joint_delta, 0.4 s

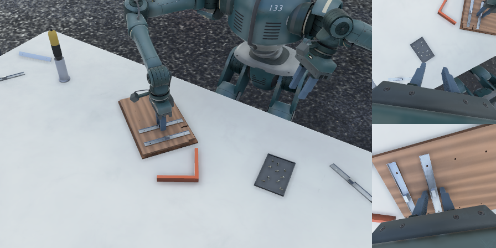R joints 91 34 -107 89 -90 73 90, 500 -161 788, 0 0 -100, -58 -81 0, 30. L joints 102 70 -71 122 -75 95 15, 385 253 1042, 24 -20 -95, -64 -76 -1, 41. Torso joints 312. Base. Camera 1269 422 1692, -62 -38 -68, -53 85 1

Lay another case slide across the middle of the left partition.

R540542519562513527452500 L455556489500476490324501 B500500500
